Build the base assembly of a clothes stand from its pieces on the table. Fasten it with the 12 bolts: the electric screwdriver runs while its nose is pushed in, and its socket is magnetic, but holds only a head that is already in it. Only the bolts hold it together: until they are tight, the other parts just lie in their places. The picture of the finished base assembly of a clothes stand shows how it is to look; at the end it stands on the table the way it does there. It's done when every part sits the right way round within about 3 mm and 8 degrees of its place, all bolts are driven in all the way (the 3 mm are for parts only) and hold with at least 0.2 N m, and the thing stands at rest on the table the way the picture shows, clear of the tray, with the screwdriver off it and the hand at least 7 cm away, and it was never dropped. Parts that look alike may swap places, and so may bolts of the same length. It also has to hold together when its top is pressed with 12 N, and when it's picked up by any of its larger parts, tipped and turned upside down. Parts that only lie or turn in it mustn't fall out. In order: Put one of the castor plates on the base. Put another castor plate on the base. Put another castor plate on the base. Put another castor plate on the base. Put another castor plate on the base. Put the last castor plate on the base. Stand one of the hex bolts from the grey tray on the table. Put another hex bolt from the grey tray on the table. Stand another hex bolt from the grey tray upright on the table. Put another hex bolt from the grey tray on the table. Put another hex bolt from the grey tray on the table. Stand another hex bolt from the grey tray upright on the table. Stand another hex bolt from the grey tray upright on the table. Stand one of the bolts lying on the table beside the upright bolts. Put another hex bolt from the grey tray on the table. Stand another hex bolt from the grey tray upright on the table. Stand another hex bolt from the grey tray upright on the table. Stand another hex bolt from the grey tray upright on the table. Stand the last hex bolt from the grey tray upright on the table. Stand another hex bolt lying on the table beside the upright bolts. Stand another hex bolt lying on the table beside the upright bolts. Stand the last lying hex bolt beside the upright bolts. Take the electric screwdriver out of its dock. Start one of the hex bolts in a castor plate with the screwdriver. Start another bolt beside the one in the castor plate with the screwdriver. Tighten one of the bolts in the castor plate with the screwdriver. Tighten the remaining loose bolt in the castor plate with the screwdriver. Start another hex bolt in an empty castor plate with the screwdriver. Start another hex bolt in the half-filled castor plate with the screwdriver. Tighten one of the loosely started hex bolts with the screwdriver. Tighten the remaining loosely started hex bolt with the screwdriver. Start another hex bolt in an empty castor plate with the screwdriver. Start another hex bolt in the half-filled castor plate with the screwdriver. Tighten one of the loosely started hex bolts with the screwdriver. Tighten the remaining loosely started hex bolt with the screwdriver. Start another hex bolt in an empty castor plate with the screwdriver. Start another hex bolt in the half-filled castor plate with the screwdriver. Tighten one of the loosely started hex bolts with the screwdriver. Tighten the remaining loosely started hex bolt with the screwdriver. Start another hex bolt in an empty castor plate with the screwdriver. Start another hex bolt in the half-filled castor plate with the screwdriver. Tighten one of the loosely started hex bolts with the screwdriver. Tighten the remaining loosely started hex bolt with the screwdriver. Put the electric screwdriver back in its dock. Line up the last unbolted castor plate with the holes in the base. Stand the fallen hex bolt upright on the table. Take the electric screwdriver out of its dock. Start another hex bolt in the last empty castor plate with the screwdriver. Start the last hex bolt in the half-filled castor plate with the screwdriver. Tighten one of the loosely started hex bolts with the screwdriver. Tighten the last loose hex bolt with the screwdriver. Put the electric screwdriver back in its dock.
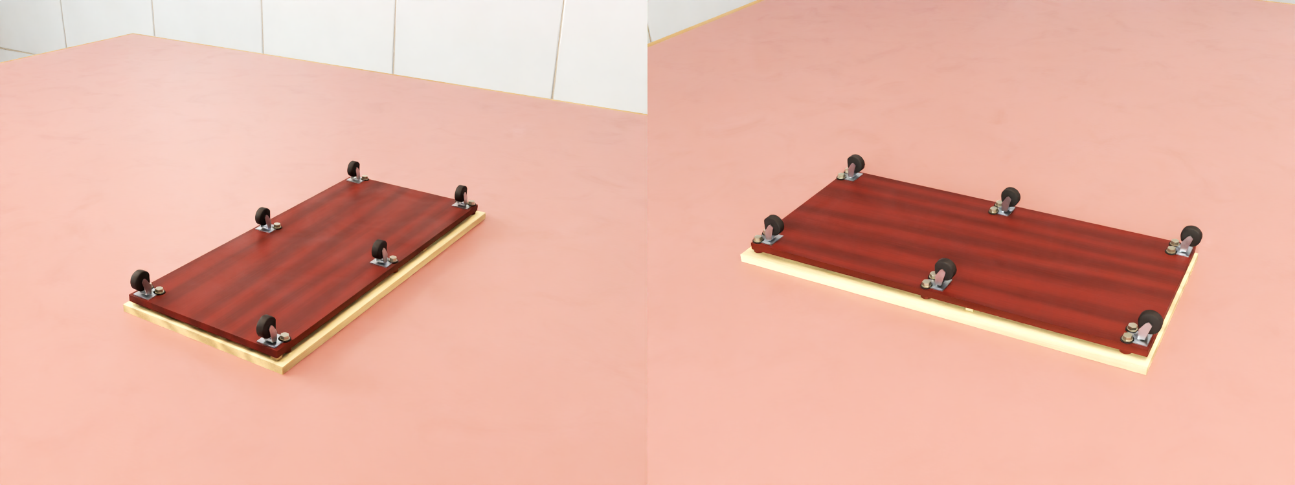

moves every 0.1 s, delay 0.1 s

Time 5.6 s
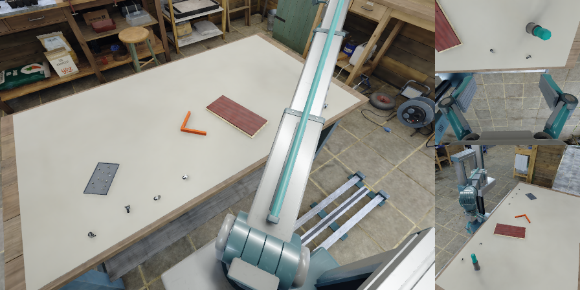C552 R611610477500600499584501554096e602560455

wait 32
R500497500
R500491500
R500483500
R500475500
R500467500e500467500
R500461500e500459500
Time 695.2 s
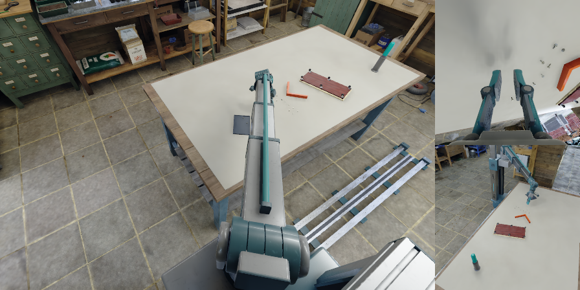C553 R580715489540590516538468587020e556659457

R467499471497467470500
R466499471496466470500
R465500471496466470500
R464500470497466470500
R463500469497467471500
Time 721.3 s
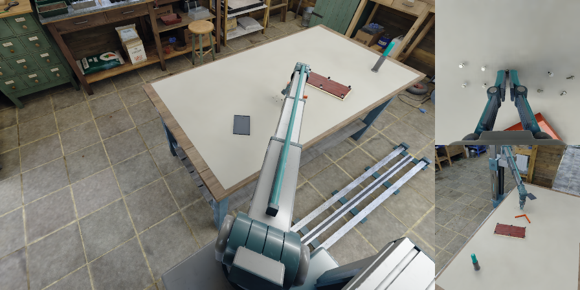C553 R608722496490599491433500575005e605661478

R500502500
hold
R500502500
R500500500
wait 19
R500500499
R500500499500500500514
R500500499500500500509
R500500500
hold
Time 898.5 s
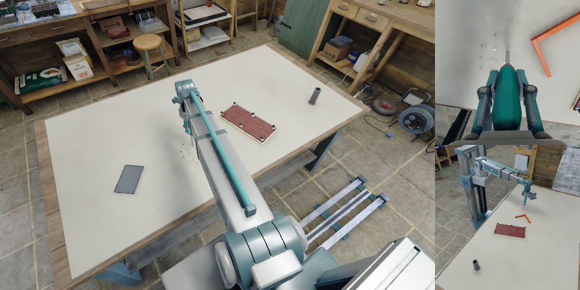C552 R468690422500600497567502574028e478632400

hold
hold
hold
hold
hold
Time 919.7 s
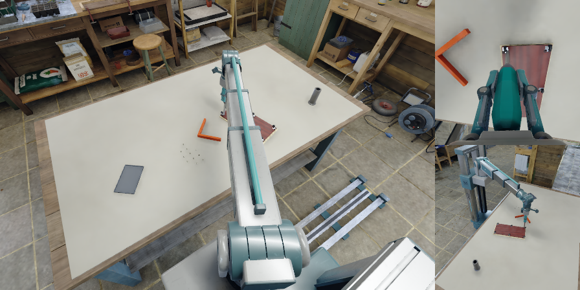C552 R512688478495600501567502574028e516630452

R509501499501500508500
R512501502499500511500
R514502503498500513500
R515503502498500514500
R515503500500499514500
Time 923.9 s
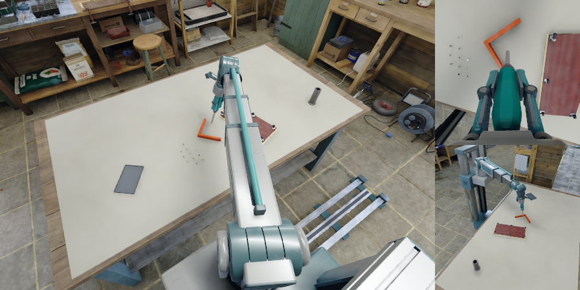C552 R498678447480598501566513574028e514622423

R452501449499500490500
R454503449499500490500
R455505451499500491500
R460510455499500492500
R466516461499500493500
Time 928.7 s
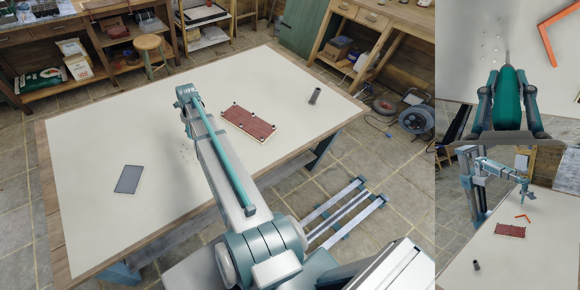C552 R472690415502600497567501574028e479631393

hold
hold
hold
hold
hold
hold
R500500500
R500501500
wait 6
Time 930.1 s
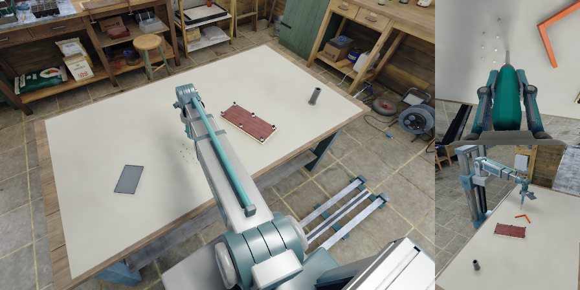C552 R472690415502600497567501574028e479632393

hold
hold
hold
hold
hold
hold
hold
R500500500
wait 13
R500501500
R500503500
R500504500
R500505500
R500505500
hold
hold
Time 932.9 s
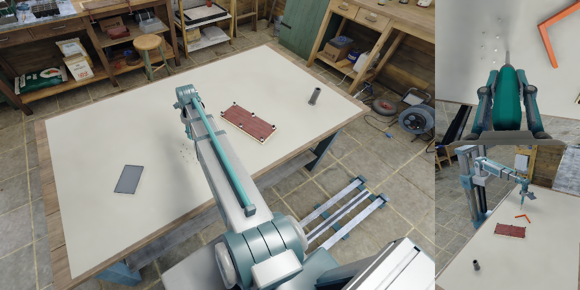C552 R472691415502600497567501574028e479632393

hold
hold
hold
R500501501
R500499501
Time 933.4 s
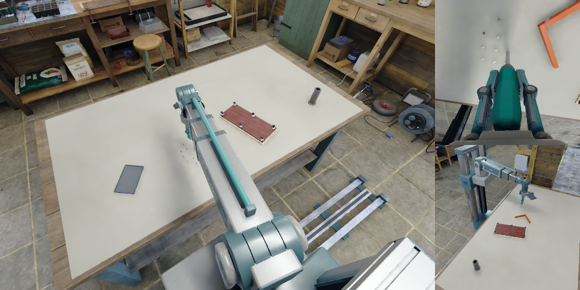C552 R472691415502600497567501574028e479632393

hold
hold
hold
R500501500
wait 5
R500501500500496500500
R500501500500489500500
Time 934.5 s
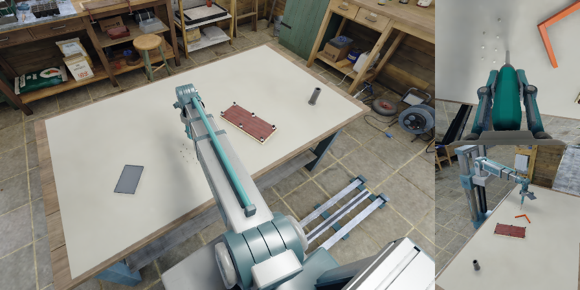C552 R472690415502600497567501574028e479632393

R500501500500482500500
R500502500500478500500
R500502499500475500500
R500502499500474500500
R500502499500474500500
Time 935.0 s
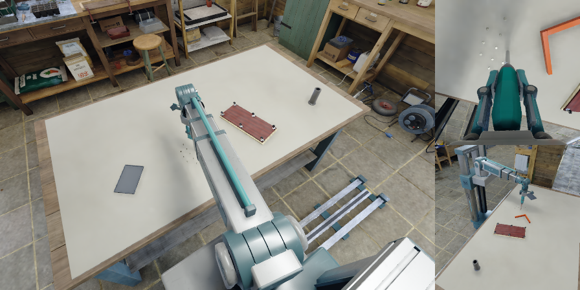C552 R472690415503600497550501586028e479632393

R499502499500476500500
R499501500500481500500
hold
R500500500
hold
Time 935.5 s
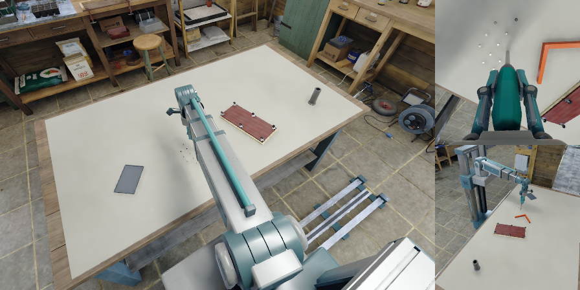C552 R471691414504600498523501597028e479632392

hold
hold
hold
hold
hold
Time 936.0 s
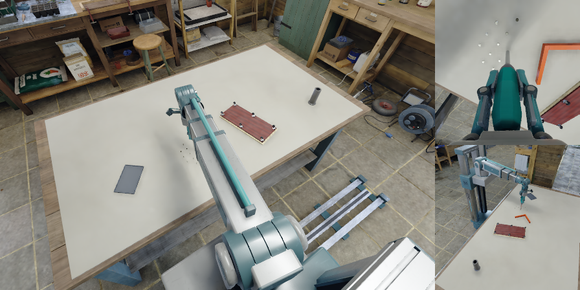C552 R472691414504600498522501598028e479632392

hold
hold
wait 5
R500499500
R500498500
R500495500
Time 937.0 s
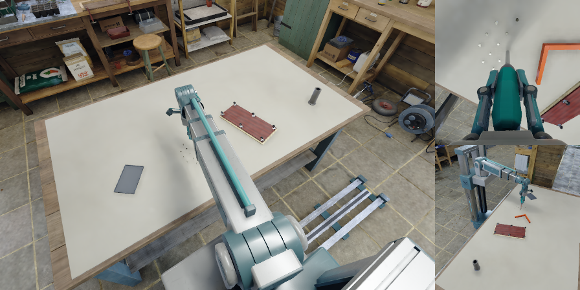C552 R472691414504600498522501598028e479632392

R500490500
R501481501
R503473504500501500500
R509464512501504501500
R515459523501507501500
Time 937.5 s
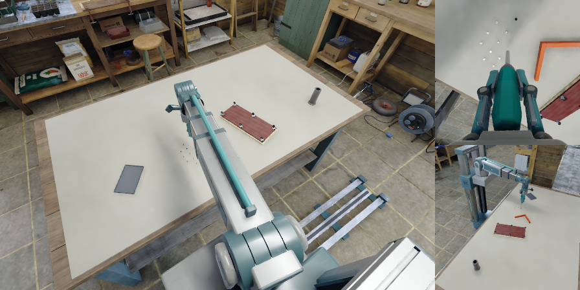C552 R472685415503600498522501597028e479628392

R522462537501510502500
R528468548501512502500
R533478556501514502500
R536486558501515502500
R538492559501515502500
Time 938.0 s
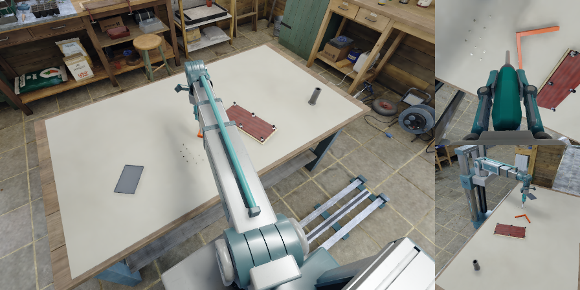C552 R481672431501600499536501593028e487617405

R538496559502516502500
R538498560502516502500
R538501560502515502500
R537504559501514502500
R535508556501513502500
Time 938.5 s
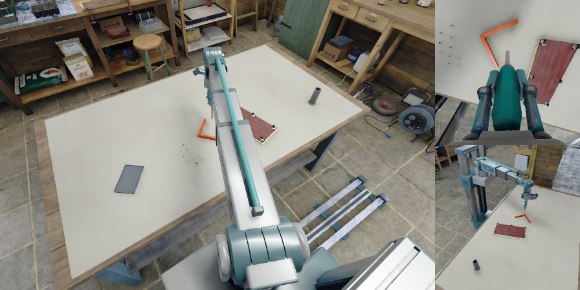C552 R496671454497600501555501583028e500615427

R531514550501512502500
R527519542501509501500
R521523531501507501500
R514522521501505500500
R508515511
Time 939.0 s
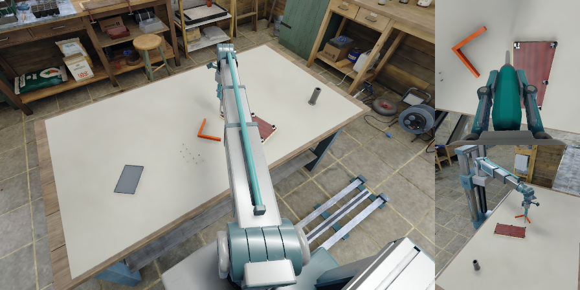C552 R507678472495600502566502575028e511620445

R504508505
hold
hold
hold
hold
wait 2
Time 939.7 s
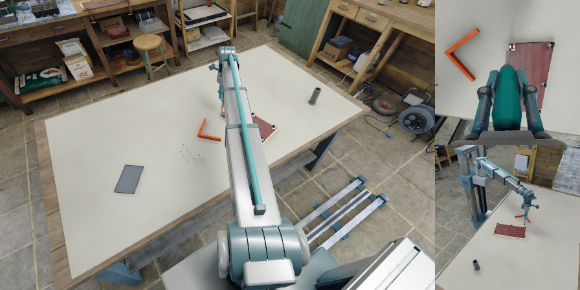C552 R508681474496600503567501574028e513624447

hold
hold
hold
hold
hold
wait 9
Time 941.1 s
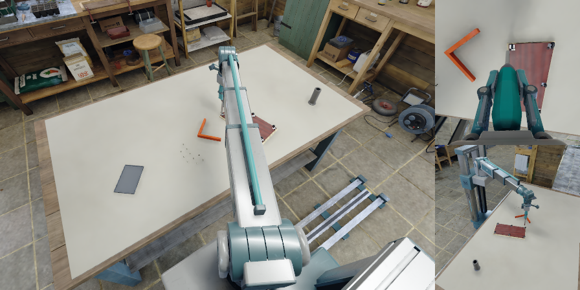C552 R508681474496600503567501574028e513624447

hold
hold
hold
hold
hold
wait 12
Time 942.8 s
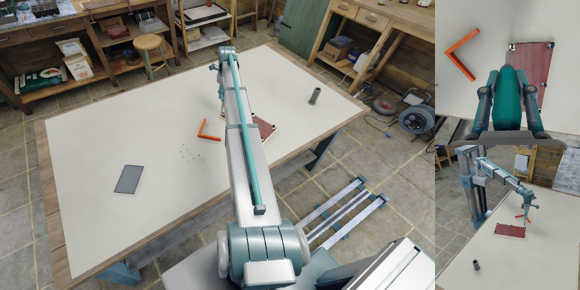C552 R508681474496600503567501574028e513624447

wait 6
R500502500
R502507502
R504513503
R506515504
R504511503
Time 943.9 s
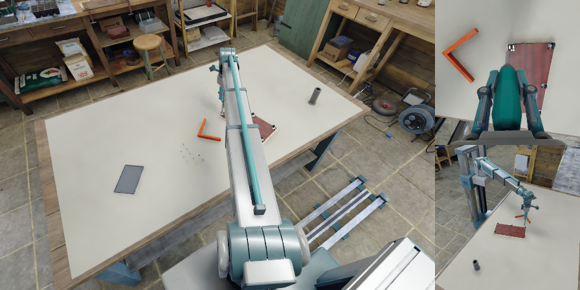C552 R509684475496600502567501574028e513626448

R502506502
hold
hold
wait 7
R501502500
R501505500
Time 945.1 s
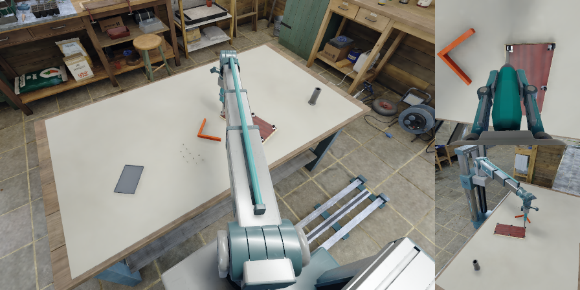C552 R510686475496600503567501574028e514629448

R500507500
R500507500
hold
R500499500
hold
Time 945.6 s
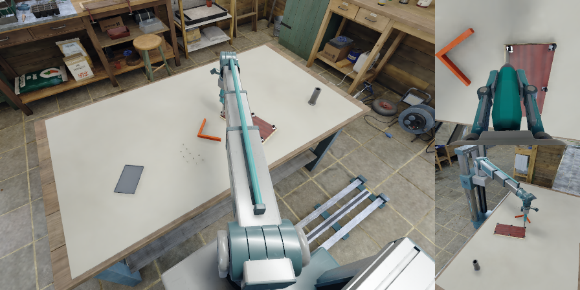C552 R510688475496600503567501574028e514630449

hold
hold
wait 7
R501500500
R501501501
hold
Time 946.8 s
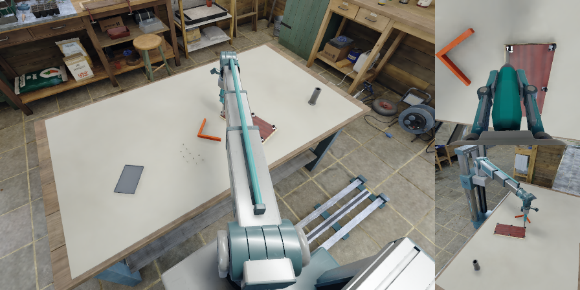C552 R510688475496600503567501574028e514630448

R500501501
hold
hold
R500501500
hold
R501501500
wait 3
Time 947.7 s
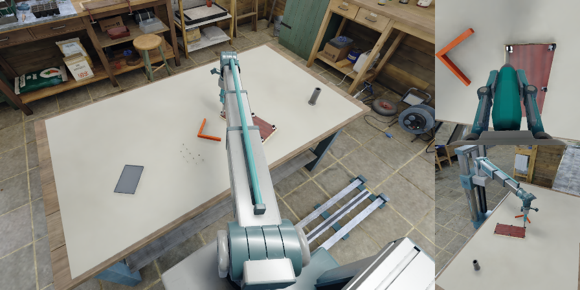C552 R510688476495600503567501574028e514630449

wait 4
R500501500
R499501500
hold
R498501500
hold
hold
hold
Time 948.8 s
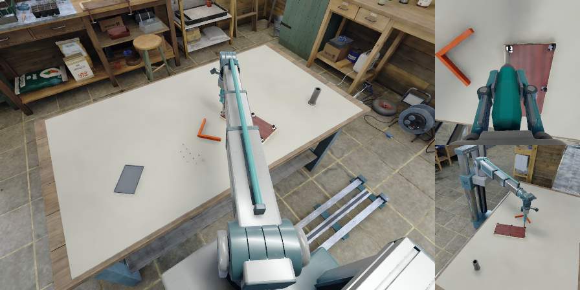C552 R510688475496600503567501574028e514630449

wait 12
R500501500
hold
R500500500
R499500501
hold
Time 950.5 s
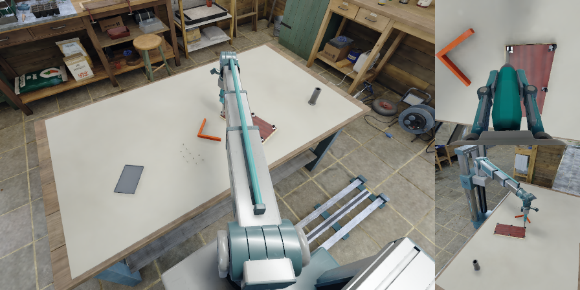C552 R510688475496600503567501574028e514630449

hold
hold
R500500500
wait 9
R500501500
R500503499
R500505500
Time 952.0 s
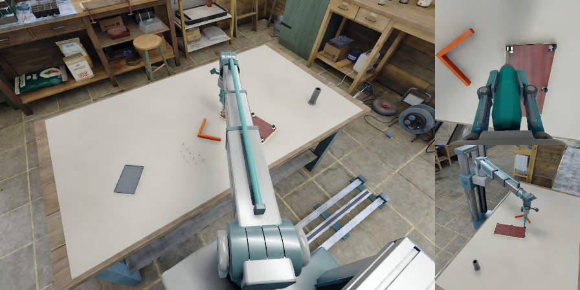C552 R510688475496600502567501574028e514630449

R500506500
hold
hold
hold
R499504500
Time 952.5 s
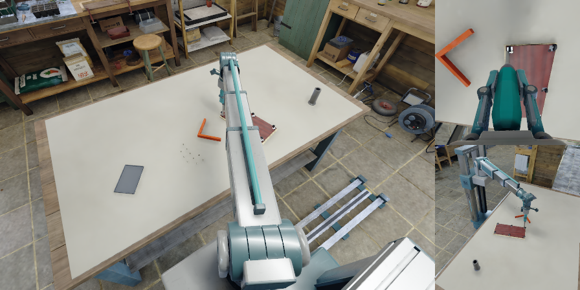C552 R510689476496600503567501574028e514631449

hold
hold
hold
hold
hold
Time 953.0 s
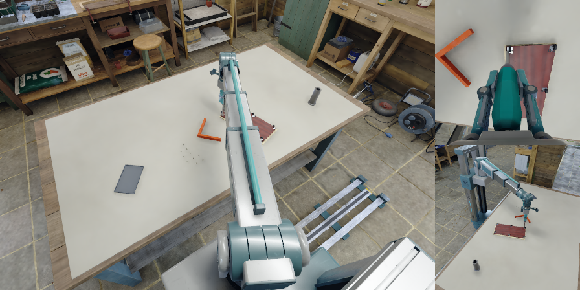C552 R510689476496600503567500574028e514631449

hold
R500502501
R500501501
R500500501
R500499500
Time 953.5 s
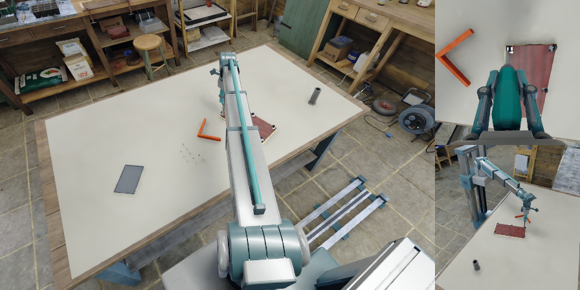C552 R510689476496600503567501574028e514631449

hold
R500500500
hold
hold
hold
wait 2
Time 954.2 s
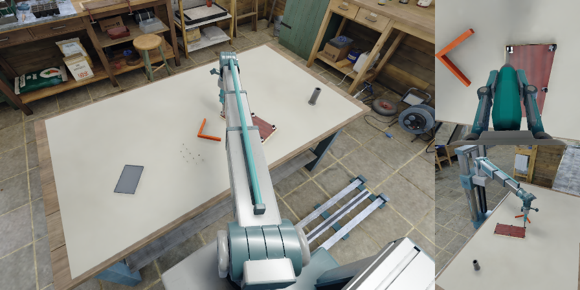C552 R510688475496600503567501574028e514630449

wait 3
R501500500501500501500
R501500498502500501500
R502501495504500501500
R501501492507500501500
R499501488510500499500
R498502485513500498500
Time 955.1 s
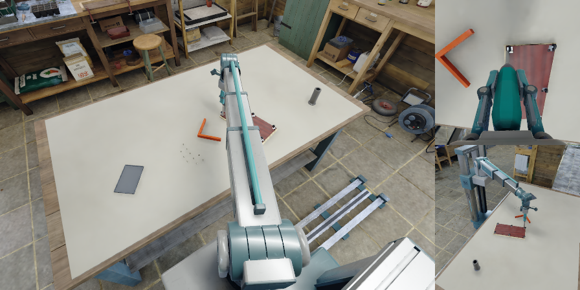C552 R510688474494600507567498574028e515631446

R499502484514501499500
R501503484514501501500
R502504485514500502500
R502504485513500502500
R502504487512500502500
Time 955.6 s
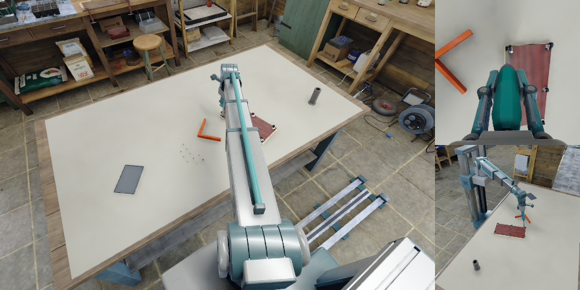C552 R510689468494596526568484572028e515633429

R502504489510500502500
R502503492507500502500
hold
R501500497502500501500
hold
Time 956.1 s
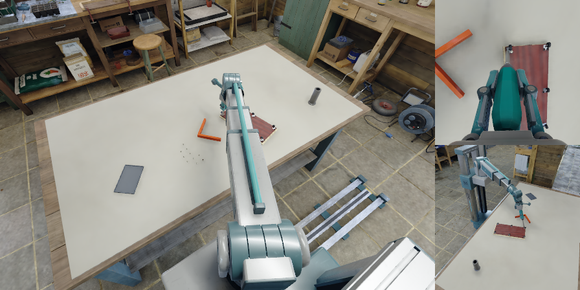C552 R511690464492592538568478569028e517636418

R501498498
R500496498
hold
hold
hold
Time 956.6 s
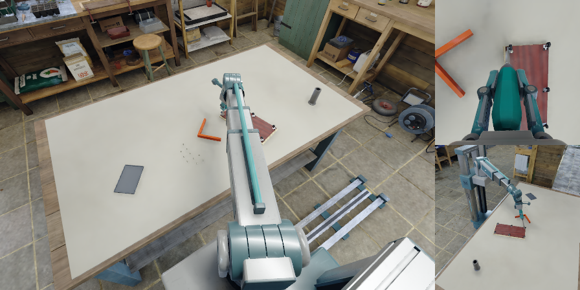C552 R511690463492592538568478569028e517635417

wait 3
R501499500
R501496504496500499500
R500493508492500499500
R500490514486500498500
R501489519482499498500
R502490522480499498500
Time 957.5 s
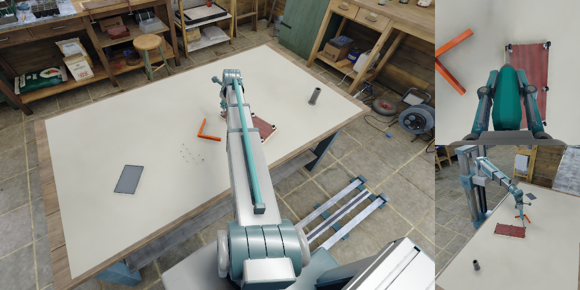C552 R511688465493595532568482571028e517633422

R502493523481499499500
R502496522483500499500
R501498519486500499500
R500500514490500499500
R499502509
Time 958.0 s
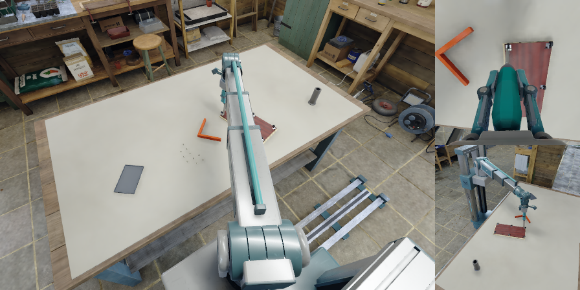C552 R512686474495600507567498574028e516628444

R498502505
R497502503
R497500503
R497500503
hold
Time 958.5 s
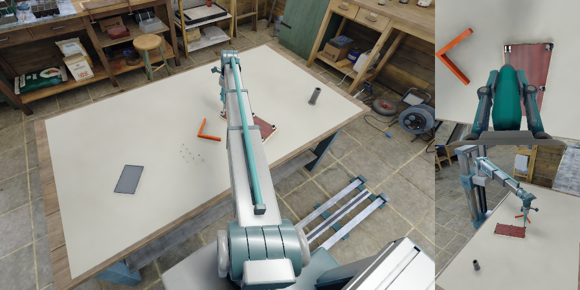C552 R511687476495600503567501574028e515629450

R498499502
hold
hold
R500499500
R501499499
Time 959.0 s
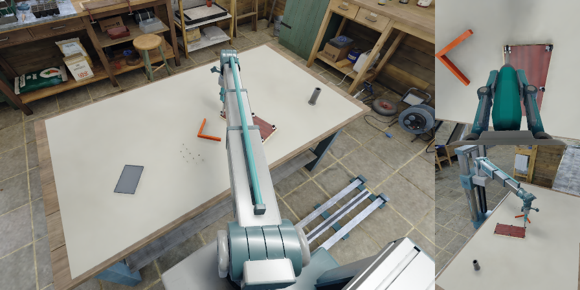C552 R510687477496600502567501574028e514629451

R502498499
R504497499
R504497500
R504497501
R503498502
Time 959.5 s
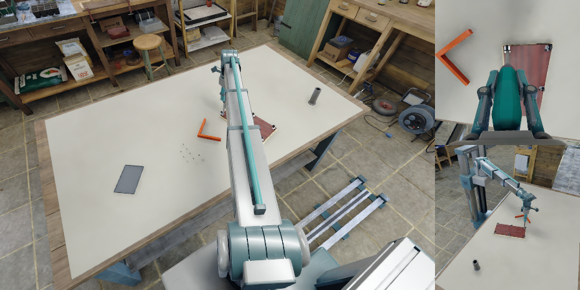C552 R511686477495600503567501574028e515629450

hold
hold
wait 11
R500499499
R500500499
R500502500
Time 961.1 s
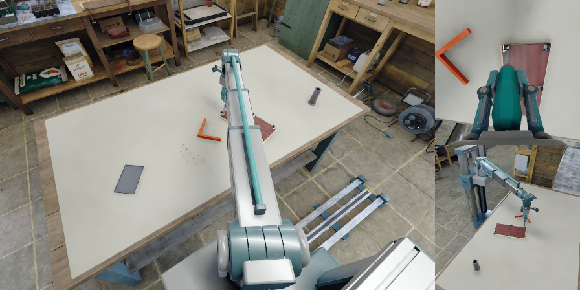C552 R512686477495600503567501574028e516628450

R500504500
R500505501
R500506500
R500506501
R499507500
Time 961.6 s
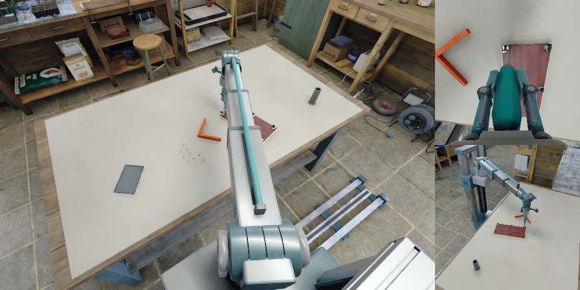C552 R512688477495600503567501574028e516630451

R499509500
R499509500
hold
hold
hold
